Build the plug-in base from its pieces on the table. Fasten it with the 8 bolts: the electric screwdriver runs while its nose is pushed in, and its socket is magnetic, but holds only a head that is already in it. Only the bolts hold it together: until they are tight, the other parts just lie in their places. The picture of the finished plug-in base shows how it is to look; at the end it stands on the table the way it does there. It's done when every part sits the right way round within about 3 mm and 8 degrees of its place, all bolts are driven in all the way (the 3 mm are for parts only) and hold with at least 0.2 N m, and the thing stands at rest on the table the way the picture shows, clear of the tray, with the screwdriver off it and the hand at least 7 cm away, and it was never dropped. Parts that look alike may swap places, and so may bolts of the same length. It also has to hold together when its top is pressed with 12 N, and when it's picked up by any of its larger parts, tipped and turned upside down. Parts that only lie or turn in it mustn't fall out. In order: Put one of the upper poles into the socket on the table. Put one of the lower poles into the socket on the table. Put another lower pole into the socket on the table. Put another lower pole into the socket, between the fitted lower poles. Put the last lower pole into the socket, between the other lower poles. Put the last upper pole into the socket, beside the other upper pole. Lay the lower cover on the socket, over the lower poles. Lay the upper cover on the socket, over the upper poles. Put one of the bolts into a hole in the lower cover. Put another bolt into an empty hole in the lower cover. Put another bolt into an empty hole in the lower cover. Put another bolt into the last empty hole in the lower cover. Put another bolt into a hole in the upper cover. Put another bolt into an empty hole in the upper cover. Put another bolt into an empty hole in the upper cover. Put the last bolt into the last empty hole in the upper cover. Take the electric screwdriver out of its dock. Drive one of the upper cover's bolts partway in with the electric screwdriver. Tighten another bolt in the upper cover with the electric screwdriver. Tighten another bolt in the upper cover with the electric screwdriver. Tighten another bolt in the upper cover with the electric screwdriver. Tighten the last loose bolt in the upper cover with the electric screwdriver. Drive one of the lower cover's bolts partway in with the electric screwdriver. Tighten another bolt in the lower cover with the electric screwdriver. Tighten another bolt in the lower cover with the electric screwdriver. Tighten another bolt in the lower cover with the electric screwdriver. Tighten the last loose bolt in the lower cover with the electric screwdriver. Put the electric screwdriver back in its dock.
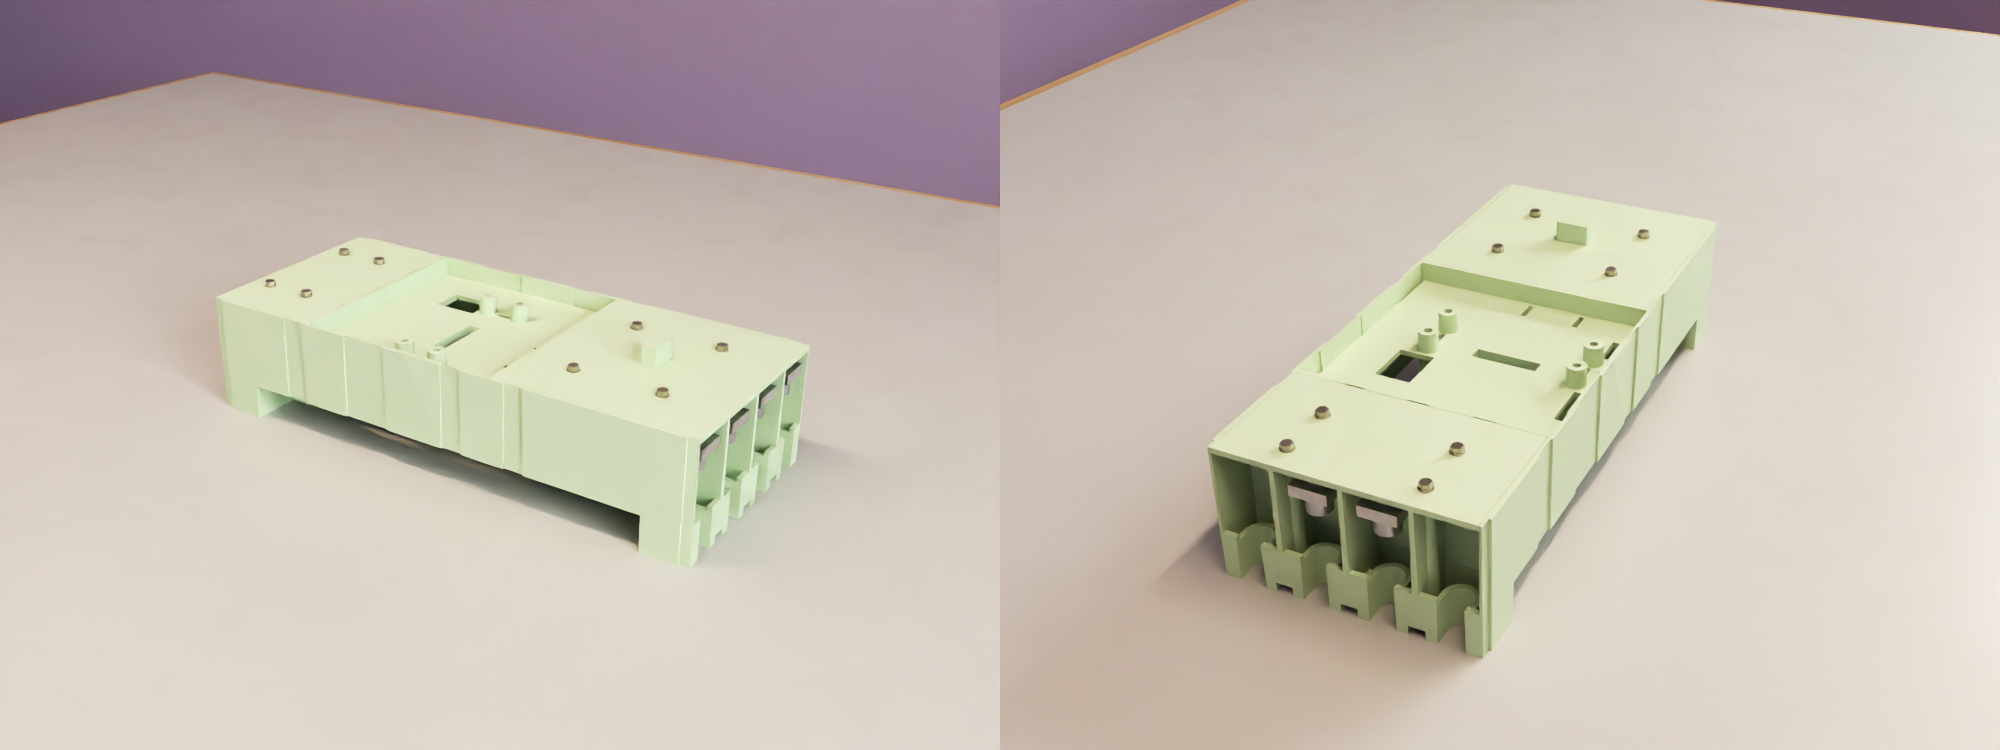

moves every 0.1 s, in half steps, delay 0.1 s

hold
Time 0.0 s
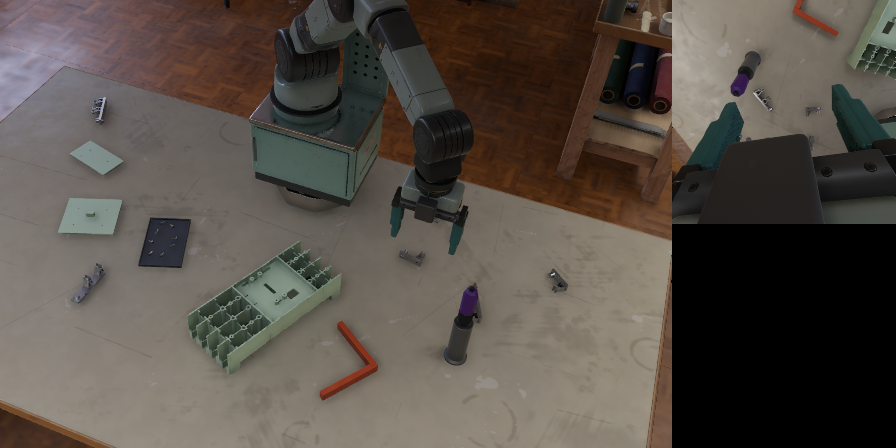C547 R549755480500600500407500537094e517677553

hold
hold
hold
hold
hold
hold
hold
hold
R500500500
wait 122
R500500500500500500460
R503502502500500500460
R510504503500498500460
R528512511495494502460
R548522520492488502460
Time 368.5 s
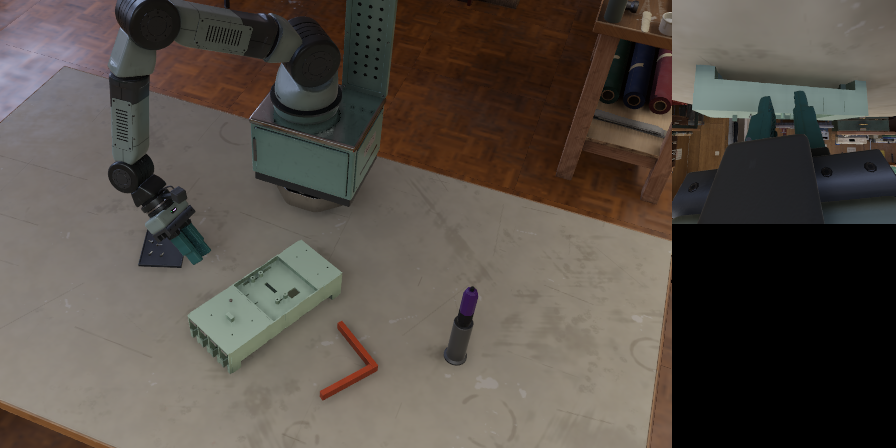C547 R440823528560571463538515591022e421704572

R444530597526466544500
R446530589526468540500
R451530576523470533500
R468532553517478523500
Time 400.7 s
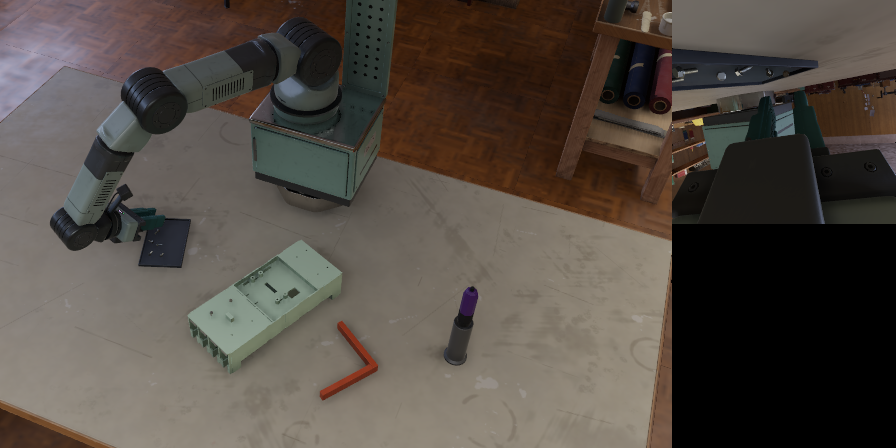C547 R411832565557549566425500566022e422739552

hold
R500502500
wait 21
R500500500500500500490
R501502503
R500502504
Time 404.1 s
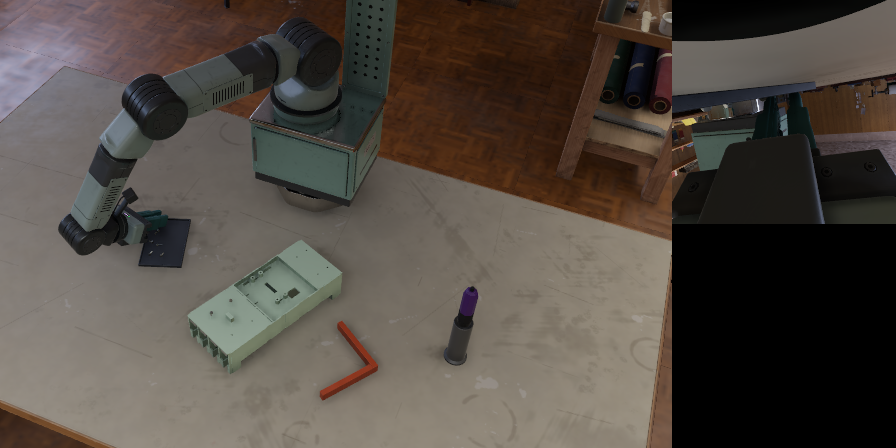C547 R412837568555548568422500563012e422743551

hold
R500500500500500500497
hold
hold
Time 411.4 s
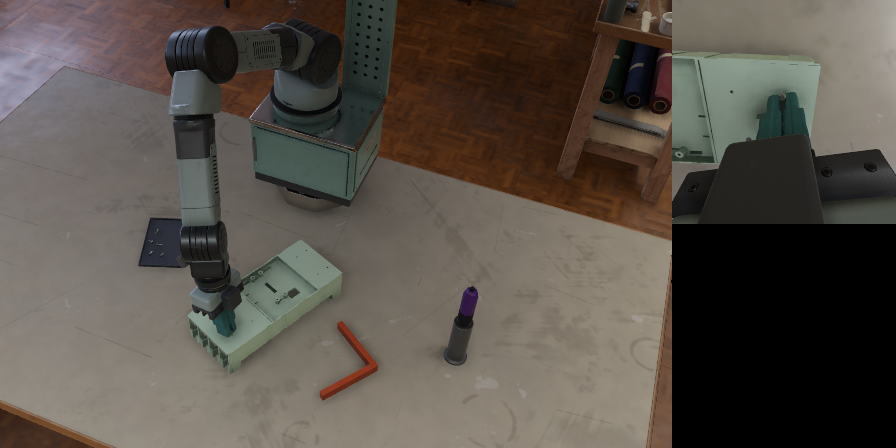C547 R459822478513599489446498416006e449705540

R502502501
R501502503499500502500
hold
hold
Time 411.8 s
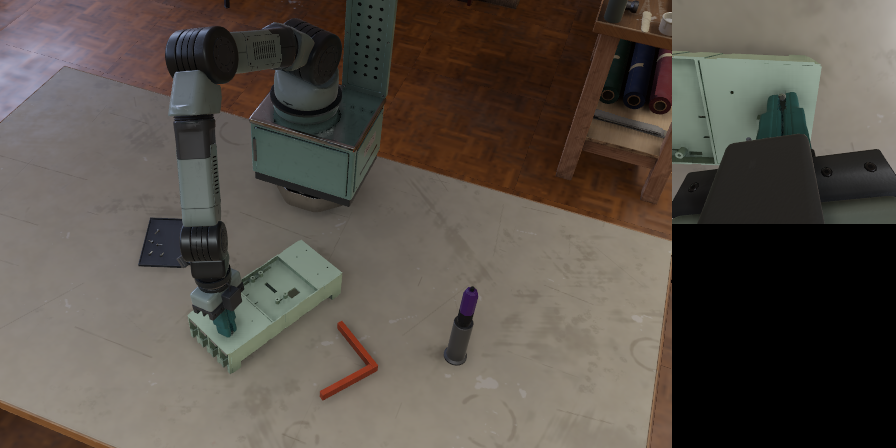C547 R459823478513599489446497416006e450704540

hold
R498502499
hold
R500500500
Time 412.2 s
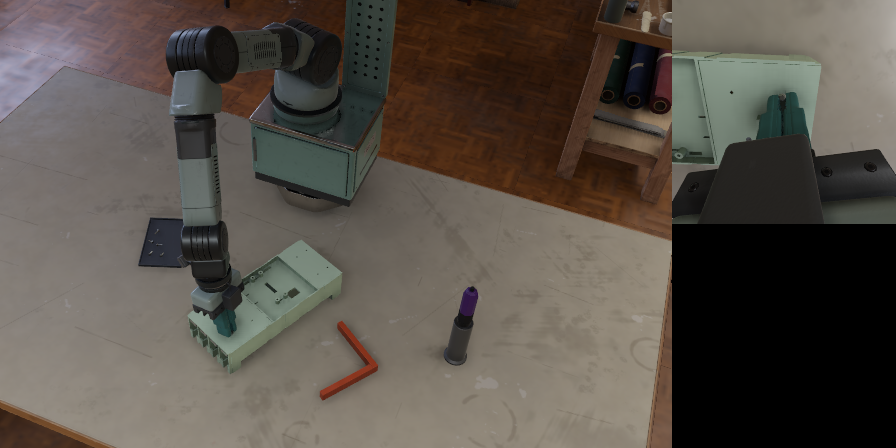C547 R459823478513599489446497416006e450704540

hold
hold
hold
hold
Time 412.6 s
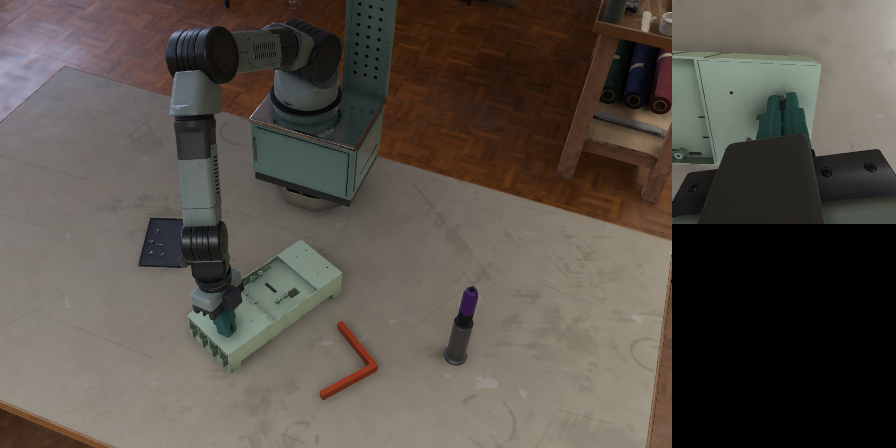C547 R459823478513599489446497416006e450704539

R502500501
R502502501
hold
hold
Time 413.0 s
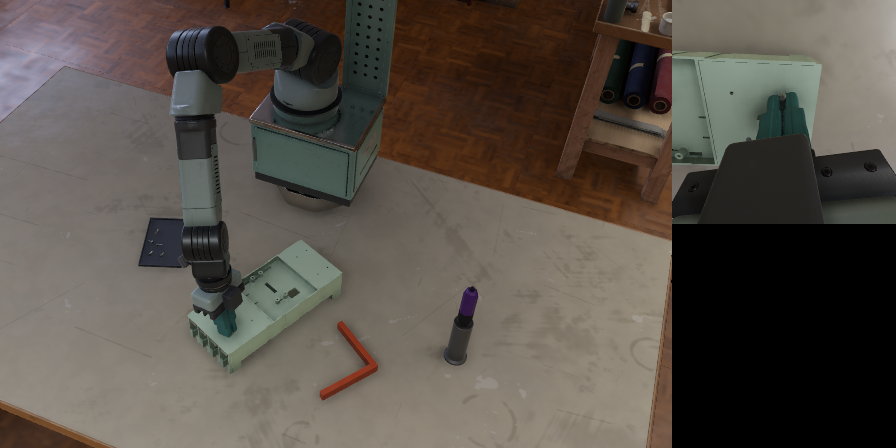C547 R460823478513599489446497416006e450704539

R500500500500500500514
R500500500500500500510
hold
hold
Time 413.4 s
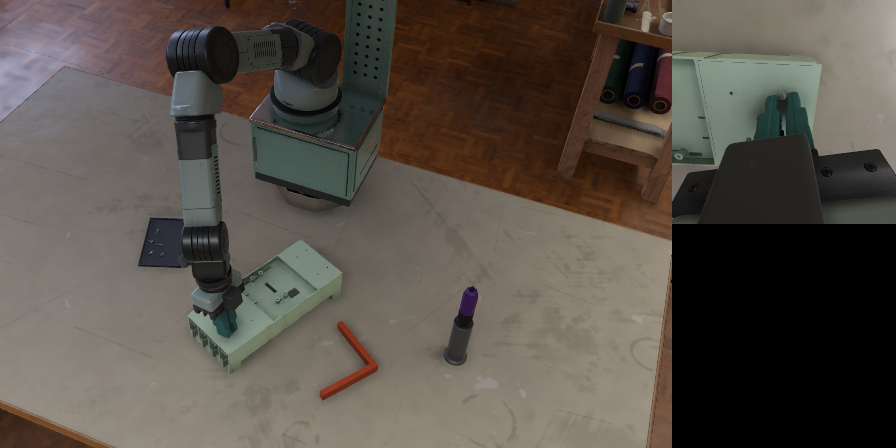C547 R460823478513599489446497416016e450704539

hold
hold
hold
hold
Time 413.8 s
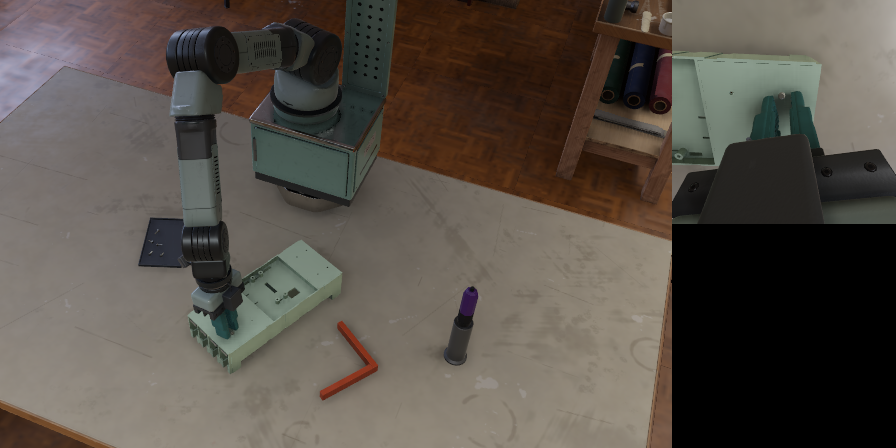C547 R460823478513599489446497416016e450704539

hold
hold
hold
hold
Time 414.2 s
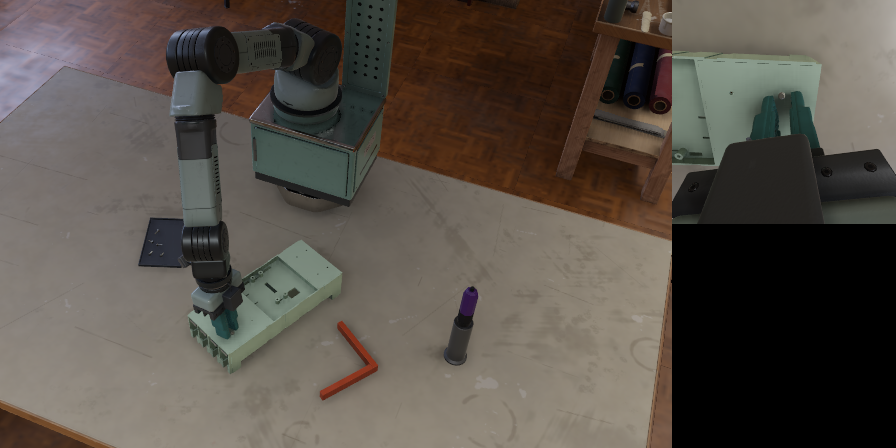C547 R460823478513599489446497416016e450704539

hold
hold
hold
hold
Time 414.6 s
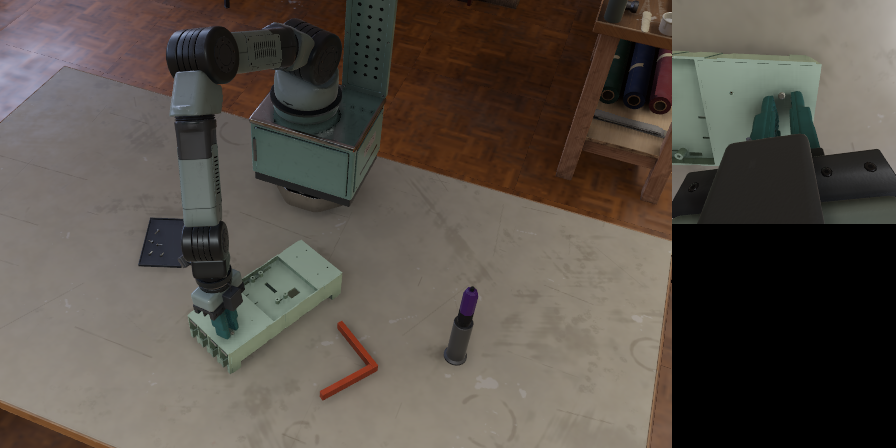C547 R460823478513599489446497416016e450704539

hold
hold
hold
hold
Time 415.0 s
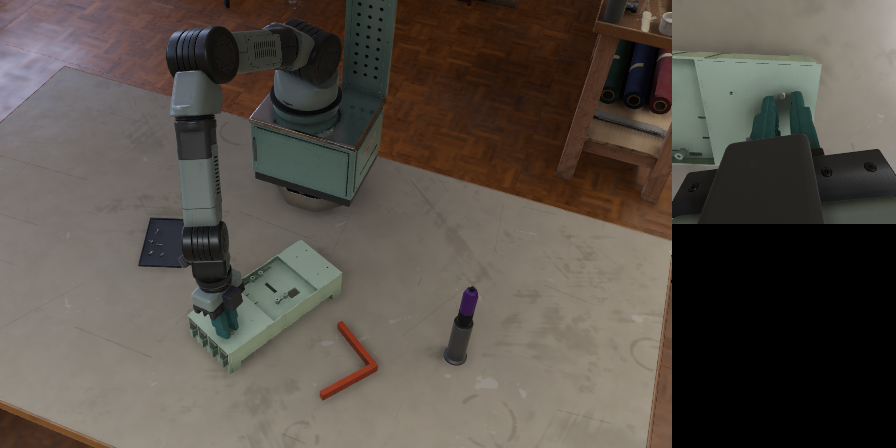C547 R460823478513599489446497416016e450704539

hold
hold
hold
hold
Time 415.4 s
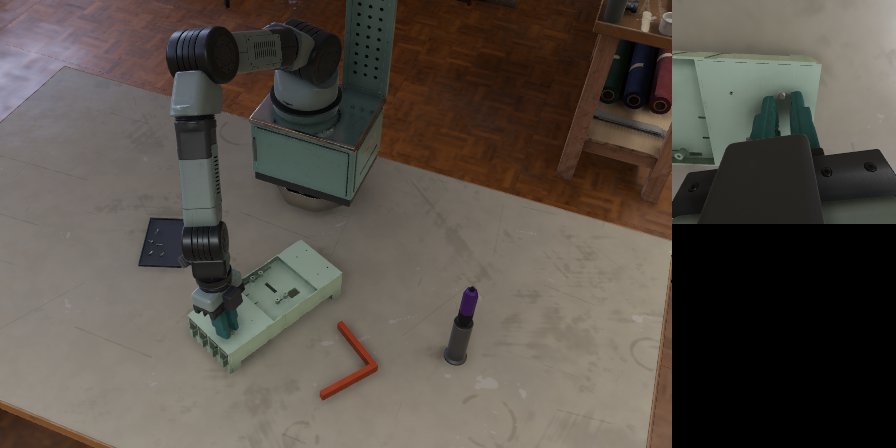C547 R460823478513599489446497416016e450704539

hold
hold
hold
hold
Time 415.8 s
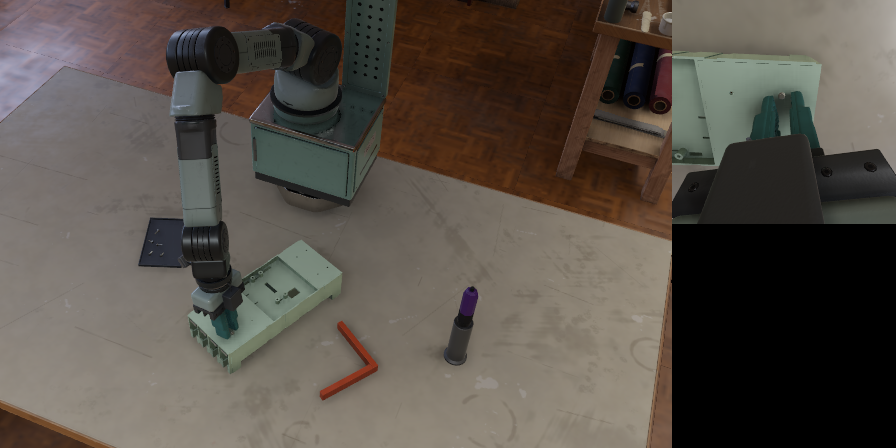C547 R460823478513599489446497416016e450704539

hold
hold
hold
hold
